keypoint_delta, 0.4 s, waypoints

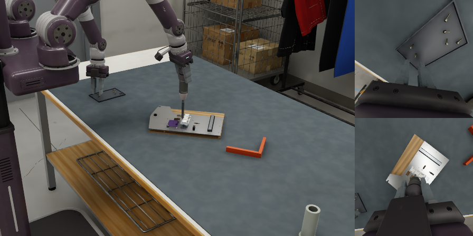R 46 637 1626, 22 97 14, 58 -1 -81, 36. L -356 807 1857, -3 98 -17, 98 0 -18, 24. Base. Camera 845, 1 45 89, 100 -2 0

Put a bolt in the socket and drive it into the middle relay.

R500503500507500491495500508 L500500500 B500500500
